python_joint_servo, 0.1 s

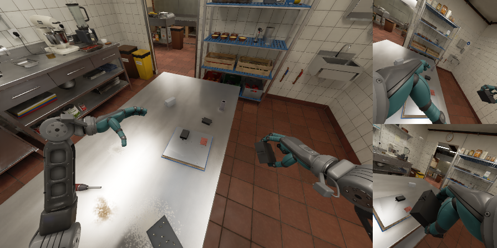R joints -3 54 20 137 59 -67 29, 476 -303 1078, 33 27 -90, 93 9 36, 66, tips 15 7 125, 23 88 125, 6 88 125, -10 43 56. L joints 33 25 3 104 81 -83 37, 552 180 1135, -17 -88 -45, -98 21 -3, 96, tips 15 36 107, 21 -129 108, 4 -130 108, -12 -130 105. Torso joints 326. Base. Head 0 47. Camera 239 0 1490, 68 0 -73, 0 -100 0
right.servo_j([-0.050, 0.946, 0.346, 2.386, 1.025, -1.175, 0.499])
right.gripper.move(0.066)
right.move_thumb(0.015, 0.007, 0.125)
right.move_index(0.023, 0.088, 0.125)
right.move_middle(0.006, 0.088, 0.125)
right.move_ring(-0.010, 0.043, 0.056)
left.servo_j([0.570, 0.441, 0.048, 1.821, 1.407, -1.457, 0.644])
left.gripper.move(0.096)
left.move_thumb(0.015, 0.036, 0.107)
left.move_index(0.021, -0.129, 0.108)
left.move_middle(0.004, -0.130, 0.108)
left.move_ring(-0.012, -0.130, 0.105)
torso.move(0.326)
base.move(0.000, 0.000, 0.000)
head.move(0.001, 0.823)

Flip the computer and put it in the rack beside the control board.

right.servo_j([-0.006, 0.883, 0.259, 2.408, 1.010, -1.093, 0.546])
right.gripper.move(0.052)
right.move_thumb(0.016, 0.028, 0.123)
right.move_index(0.023, 0.078, 0.125)
right.move_middle(0.006, 0.078, 0.124)
right.move_ring(-0.010, 0.044, 0.055)
left.servo_j([0.550, 0.438, 0.039, 1.878, 1.367, -1.464, 0.858])
left.move_thumb(0.015, 0.022, 0.116)
left.move_index(0.021, -0.120, 0.113)
left.move_middle(0.004, -0.124, 0.111)
left.move_ring(-0.012, -0.127, 0.107)
head.move(-0.002, 0.823)
